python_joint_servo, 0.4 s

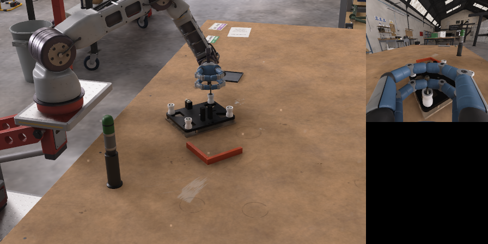R joints -52 69 81 -60 106 -116, 762 265 105, 32 -95 0, -95 -32 0, 0, tips 19 -7 129, 18 5 129, -18 7 130, -18 -7 130. Torso joints 375. Base. Camera 1272 -1524 928, -29 84 -46, 95 31 -4
arm.servo_j([-0.913, 1.204, 1.409, -1.042, 1.858, -2.020])
arm.gripper.move(0.000)
arm.move_thumb(0.019, -0.007, 0.129)
arm.move_index(0.018, 0.005, 0.129)
arm.move_middle(-0.018, 0.007, 0.130)
arm.move_ring(-0.018, -0.007, 0.130)
torso.move(0.375)
base.move(0.000, 0.000, 0.000)

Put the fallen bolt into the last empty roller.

arm.servo_j([-0.914, 1.212, 1.402, -1.041, 1.858, -2.019])
arm.move_thumb(0.019, -0.002, 0.126)
arm.move_index(0.018, -0.002, 0.125)
arm.move_middle(-0.018, -0.002, 0.124)
arm.move_ring(-0.018, 0.003, 0.124)
